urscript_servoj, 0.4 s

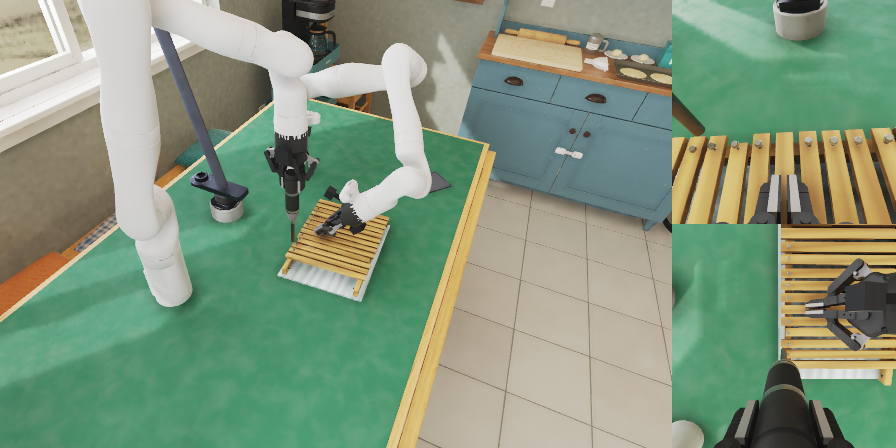R joints 20 9 -34 106 6 67 39, 278 -75 271, 0 -1 -100, 100 8 0, 36. L joints 11 65 -39 78 1 77 137, 334 -1 71, -70 -12 -70, -8 99 -10, 4. Camera 678 -801 889, -26 69 -67, 92 40 5
servoj([0.3544, 0.1530, -0.5856, 1.8489, 0.0999, 1.1698, 0.6746]) # right
rq_move(148) # right
servoj([0.1957, 1.1264, -0.6803, 1.3566, 0.0132, 1.3404, 2.3860]) # left
rq_move(244) # left

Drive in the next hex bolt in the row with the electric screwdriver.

servoj([0.3531, 0.1585, -0.5900, 1.8422, 0.1036, 1.1723, 0.7056]) # right
rq_move(178) # right
servoj([0.1954, 1.1320, -0.6775, 1.3638, 0.0178, 1.3239, 2.3891]) # left
rq_move(234) # left
